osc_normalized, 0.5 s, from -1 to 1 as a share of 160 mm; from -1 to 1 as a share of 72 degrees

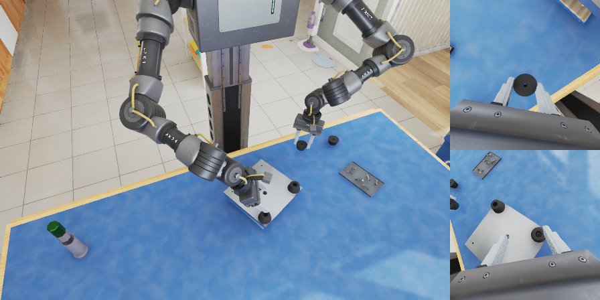R 569 -101 150, 11 56 -82, 96 -27 -6, 72. L 330 182 65, 13 -16 -98, -69 -72 3, 44. Base. Camera 981 -349 929, -63 18 -75, 31 95 -2

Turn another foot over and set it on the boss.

[-0.385, 0.053, 0.499, 0.524, -0.084, 0.092, -0.31, 0.253, -0.341, 0.546, -0.406, 0.050, 0.211, 0.37, 0.000, 0.000, 0.000]
